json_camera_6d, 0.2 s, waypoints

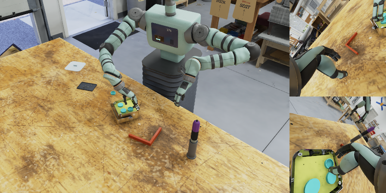R -82 44 1475, 2 80 61, 89 26 -37, 40, tips 12 13 104, 20 65 105, 5 66 105. L 183 26 1366, 1 79 62, 56 -51 65, 44, tips 13 -11 105, 20 -67 105, 6 -68 105. Base. Camera 1026, 0 -79 -61
{"right": {"position": [-0.082, 0.044, 1.475], "rotation": [0.453, -0.546, 0.705, 0.891, 0.263, -0.369], "gripper": 0.040, "thumb": [0.012, 0.013, 0.104], "index": [0.020, 0.065, 0.105], "middle": [0.005, 0.066, 0.105]}, "left": {"position": [0.183, 0.026, 1.366], "rotation": [-0.830, -0.340, 0.443, 0.558, -0.513, 0.652], "gripper": 0.044, "thumb": [0.013, -0.011, 0.105], "index": [0.020, -0.067, 0.105], "middle": [0.006, -0.068, 0.105]}, "base": [0.000, 0.000, 0.000]}

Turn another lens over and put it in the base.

{"right": {"position": [-0.082, 0.047, 1.478], "rotation": [0.453, -0.550, 0.702, 0.891, 0.258, -0.373], "gripper": 0.039, "thumb": [0.013, 0.013, 0.104], "index": [0.020, 0.065, 0.105], "middle": [0.005, 0.065, 0.105]}, "left": {"position": [0.183, 0.026, 1.366], "rotation": [-0.830, -0.340, 0.443, 0.558, -0.514, 0.652], "gripper": 0.044, "thumb": [0.013, -0.010, 0.105], "index": [0.020, -0.067, 0.105], "middle": [0.005, -0.067, 0.105]}, "base": [0.000, 0.000, 0.000]}
